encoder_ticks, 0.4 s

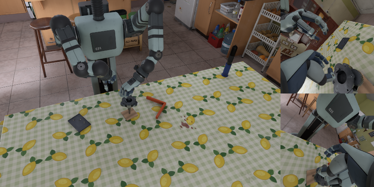R joints 130 -1 11 77 -67 -72 -76, 429 -47 224, -2 1 -100, -85 53 2, 45, tips 12 10 105, 20 67 105, 6 67 105, -8 34 55. L joints 136 6 7 111 -37 -8 -64, 467 28 154, 6 -20 -98, -27 94 -20, 6, tips 15 -26 90, 15 -53 92, 6 -36 62, -8 -34 56. Torso joints 674. Base. Camera 1212 -162 882, -69 25 -68, 34 94 1
3531,2037,2176,2929,1287,1228,1181,45,12,10,105,20,67,105,6,67,105,-8,34,55,3595,2121,2132,3308,1629,1955,1322,6,15,-26,90,15,-53,92,6,-36,62,-8,-34,56,674,0,0,2048

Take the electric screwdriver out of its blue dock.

3531,2037,2177,2929,1287,1228,1181,45,12,11,105,20,67,105,6,67,105,-8,34,55,3595,2120,2132,3308,1629,1955,1322,65,14,5,104,16,-85,105,3,-76,104,-11,-67,100,674,0,0,2048
